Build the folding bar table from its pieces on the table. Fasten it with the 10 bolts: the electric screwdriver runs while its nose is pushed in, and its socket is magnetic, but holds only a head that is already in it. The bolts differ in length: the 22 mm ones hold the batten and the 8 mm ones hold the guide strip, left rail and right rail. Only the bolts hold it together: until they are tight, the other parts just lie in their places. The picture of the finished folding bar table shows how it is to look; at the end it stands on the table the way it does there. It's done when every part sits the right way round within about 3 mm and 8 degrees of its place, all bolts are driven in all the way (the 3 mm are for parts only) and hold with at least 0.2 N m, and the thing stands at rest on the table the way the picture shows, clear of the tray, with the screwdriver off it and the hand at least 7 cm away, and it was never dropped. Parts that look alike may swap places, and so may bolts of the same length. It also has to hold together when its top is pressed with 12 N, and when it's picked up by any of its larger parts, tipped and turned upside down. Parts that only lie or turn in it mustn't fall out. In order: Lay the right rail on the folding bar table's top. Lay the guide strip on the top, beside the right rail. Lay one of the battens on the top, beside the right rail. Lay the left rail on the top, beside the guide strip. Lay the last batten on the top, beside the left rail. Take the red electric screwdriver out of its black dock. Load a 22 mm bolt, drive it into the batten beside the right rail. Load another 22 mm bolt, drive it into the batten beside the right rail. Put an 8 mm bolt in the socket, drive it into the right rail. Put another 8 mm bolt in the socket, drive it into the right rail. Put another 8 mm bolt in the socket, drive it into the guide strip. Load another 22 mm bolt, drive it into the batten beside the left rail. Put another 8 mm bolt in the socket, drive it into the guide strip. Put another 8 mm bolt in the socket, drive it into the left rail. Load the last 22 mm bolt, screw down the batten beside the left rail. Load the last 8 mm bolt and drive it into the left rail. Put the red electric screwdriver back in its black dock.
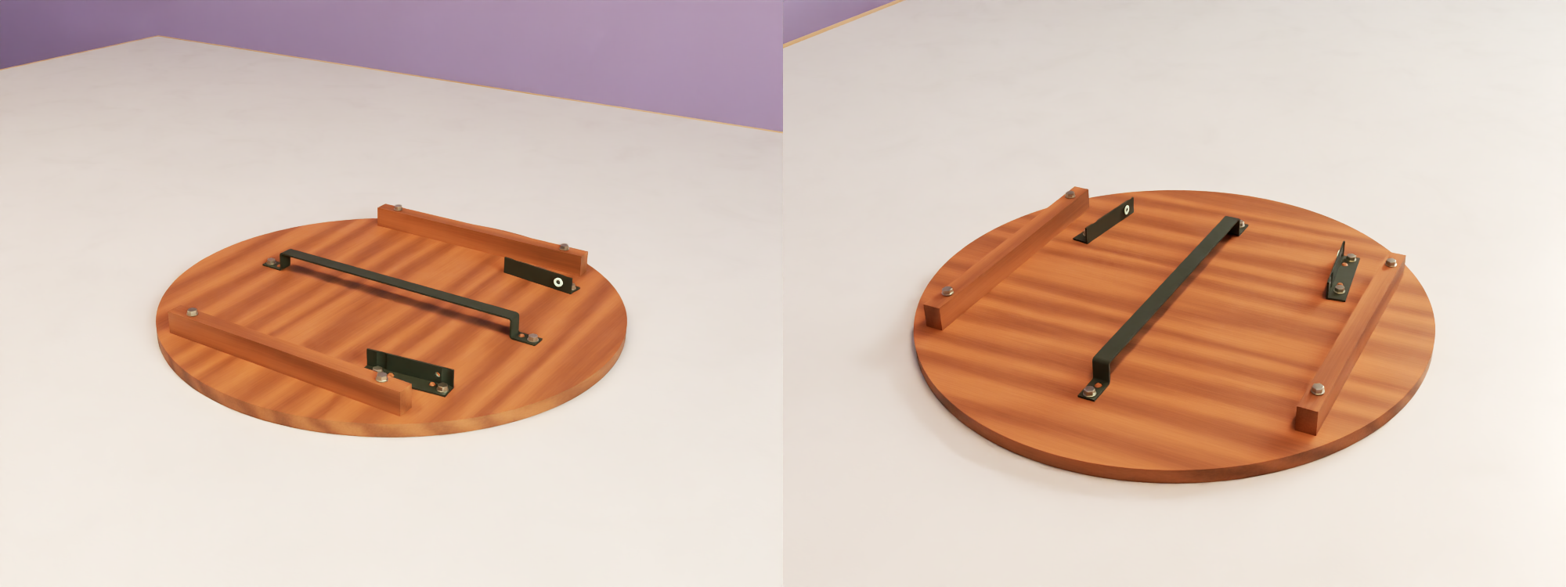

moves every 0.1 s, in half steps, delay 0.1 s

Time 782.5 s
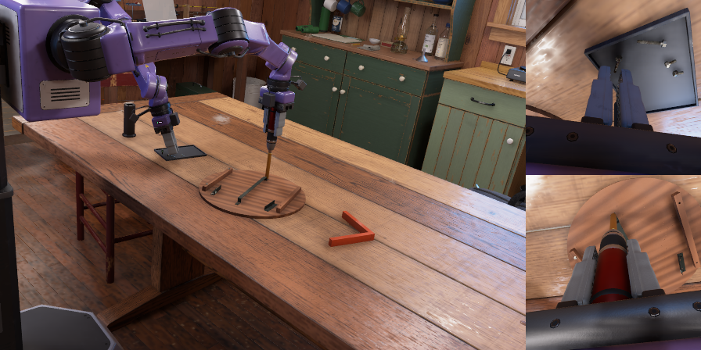C524 R523628617501600500574499432031e485550546 L448663645534594498504501600010e377552675

hold
R500508500
hold
hold
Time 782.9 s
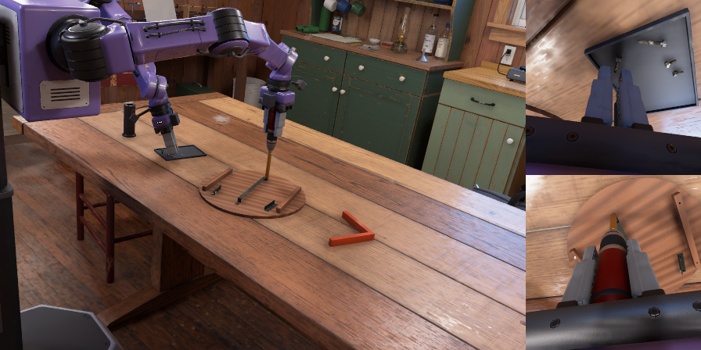C524 R523629617501600500574499432031e485550546 L448663645534594498504501600010e377552675

hold
R501506498
R501508498
hold
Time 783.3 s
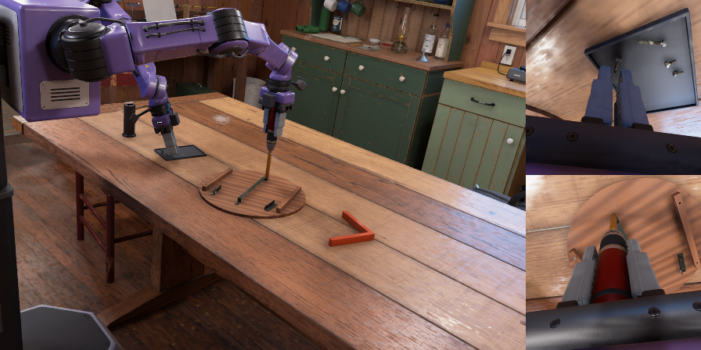C524 R523629617501600500574499432031e485550546 L448663645534594498504501600010e377552675

R500508500
hold
hold
hold
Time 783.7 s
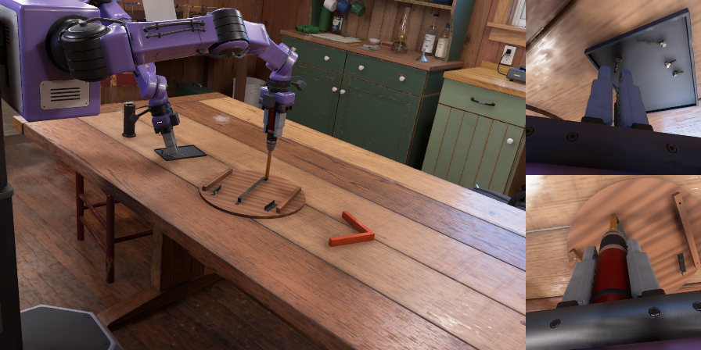C524 R523629617501600500574499432031e485550546 L448663645534594498504501600010e377552675

hold
hold
hold
hold
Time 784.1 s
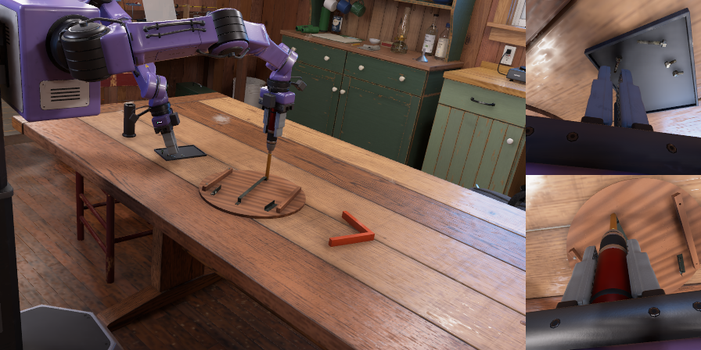C524 R523629617501600500574499433031e485550546 L448663645534594498504501600010e377552675

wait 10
R500504500
R498500499
R491498504497500495500e501496498
R476500510492500483500
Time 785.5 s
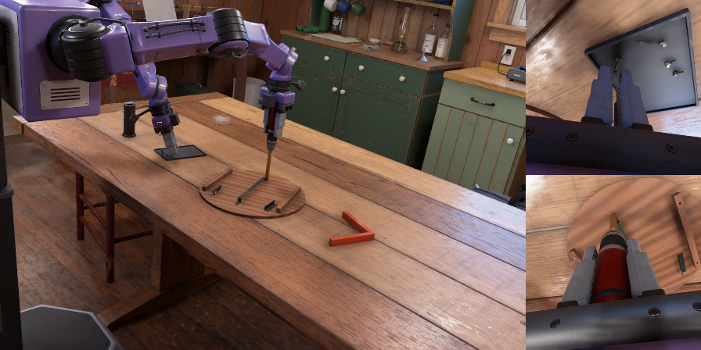C524 R523629617501600500574499432031e485550545 L448663645534594498504501600010e377552675

R464502517487500473500
R453504520485500464500
R450508521484498462500
R453510520484500462500
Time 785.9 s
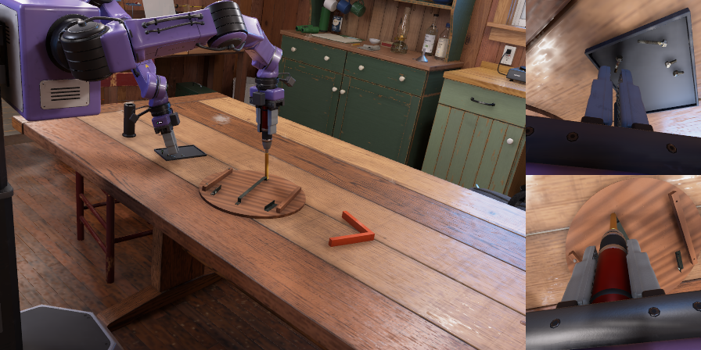C524 R517629620519598493572482433031e481544550 L448663645534594498504501600010e377552675

R460508515488500469500
R471504512492500479500
R481496507495500488500
R486488504
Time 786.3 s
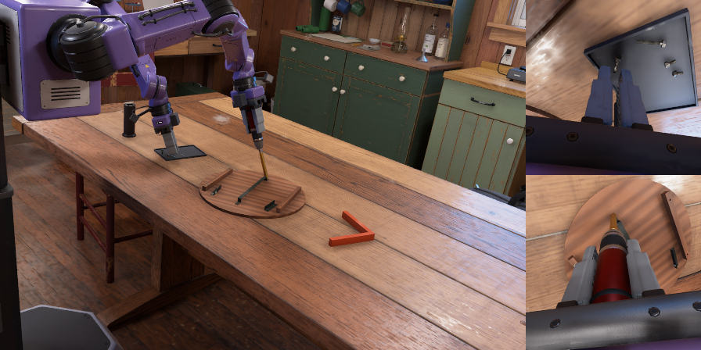C524 R511631622535592486567464435031e476541557 L448663646534594498504501600010e377552675

R491478502500500500500
R496472501503500505500
R507470498505500512500
R519472491507500519500
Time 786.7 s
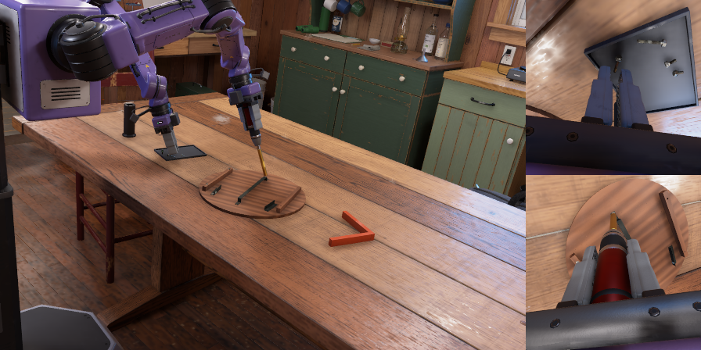C524 R509627623535593486567465435031e476539556 L448663646534594498504501600010e377552675

R536472485509500526500
R547470480513500533500
R555466476515498536500
R553466476515498536500
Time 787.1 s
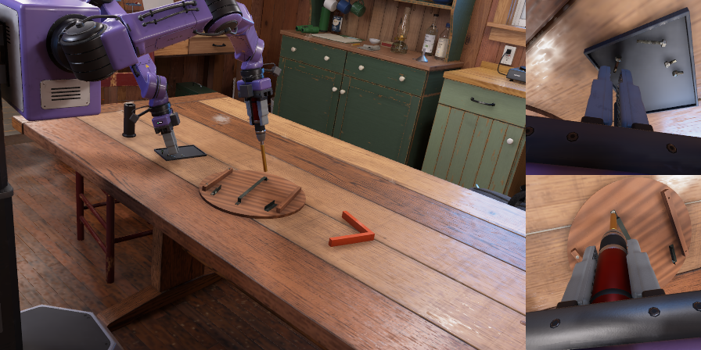C524 R515623621520598492572480434031e481541548 L448663646534594498504501600010e377552675

R545470480514500531500
R534478485510500524500
R521484492506500514500
hold
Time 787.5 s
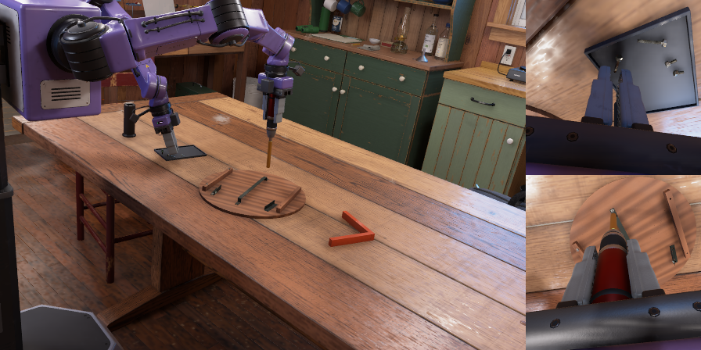C524 R523618617502600499574498433031e484545544 L448663645534594498504501600010e377552675

hold
hold
hold
hold
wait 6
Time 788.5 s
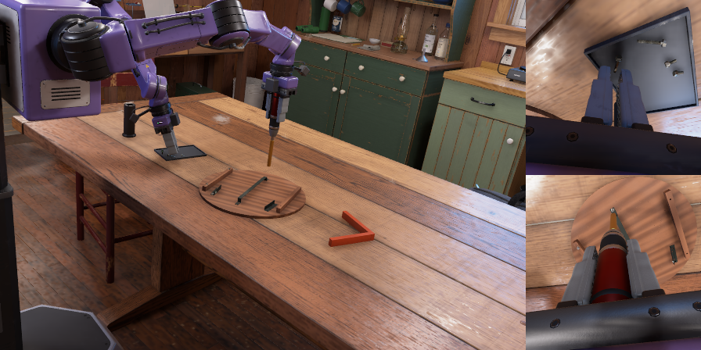C524 R524618617501600500574500433031e484545544 L448663646534594498504501600010e377552675

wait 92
L498506499502500499500
L498510501
L498514499
L499514502
L500510500
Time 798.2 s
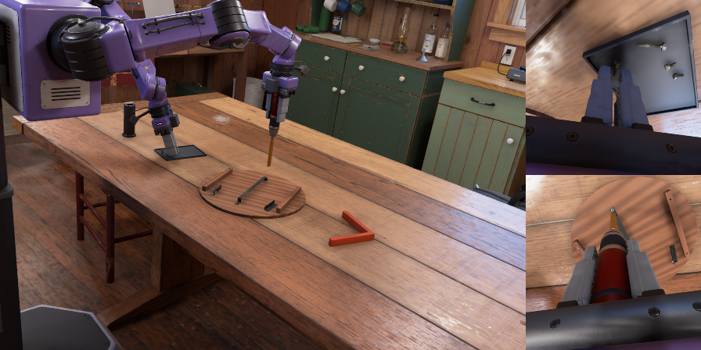C524 R524618617501600500574500433031e484545544 L448665646534594499505500600010e377554675

hold
hold
hold
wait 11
L500500500500500500497
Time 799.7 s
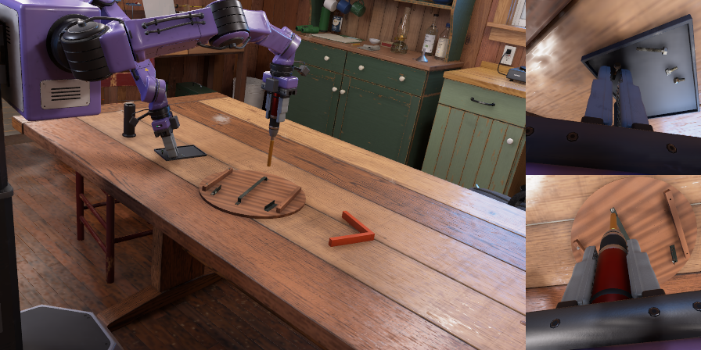C524 R524618617501600500574500433031e484545544 L448666646534594499504500600010e378554675

hold
L500500500500500500497
hold
hold
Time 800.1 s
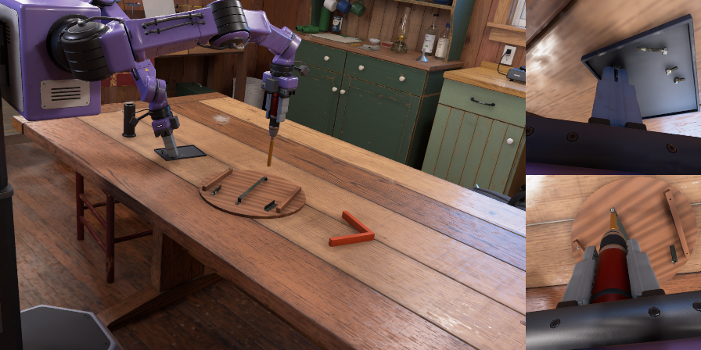C524 R524618617501600500574500433031e484545544 L448666646534594499504500600002e378554675

hold
hold
L500500500500500500509
hold
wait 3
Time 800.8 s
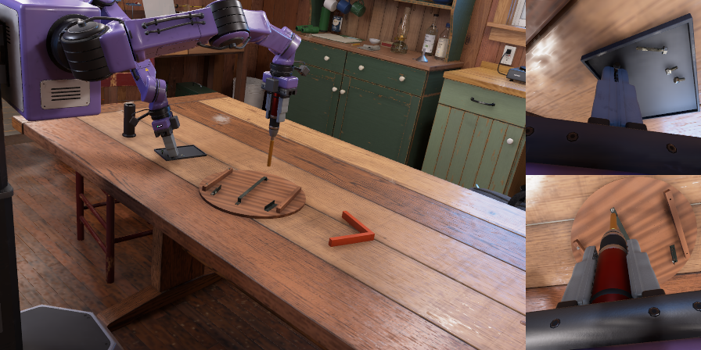C524 R524618617501600500574500433031e484545544 L448666646534594499504500600002e378554675

hold
hold
hold
hold
hold
hold
hold
L498500499500500500505
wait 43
R498496499 L500498500
R482488499500502500500 L500480500
R462476501500506500500e501480482 L502460499496496501500
R433462501500510500500 L508452494482484505500e484474506
R410454501500514500500 L512458487466470509500
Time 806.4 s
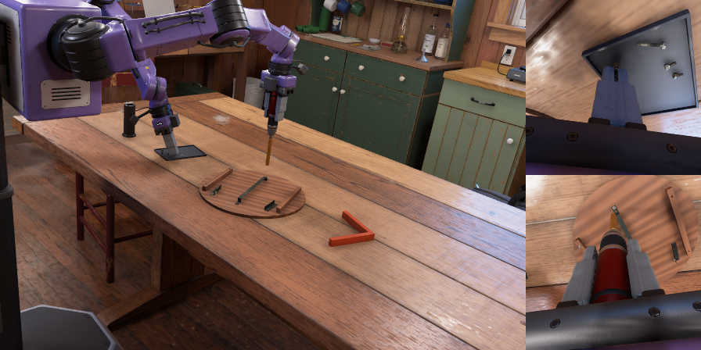C524 R520616617501600500573499432031e484542542 L448662646534594498503501600002e376551675

R395452503500516500500 L516470482452460513500
R386456504500516500500 L519480478447454516500e477534516
R382462505499518502500 L521484477445454517500
R379466502499518502500 L521484477444454519500
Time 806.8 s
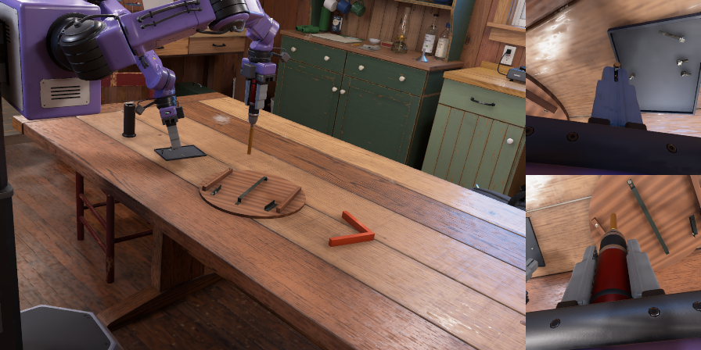C524 R503608618501600501567499425031e482532538 L451657643529594480479526594002e373555678

R377472500499518502500 L521484477446454522500
R377480500499518502500 L519488476447456524500
R385488500499518502500 L521490477448456529500
R400492500499516502500 L521492479447458531500
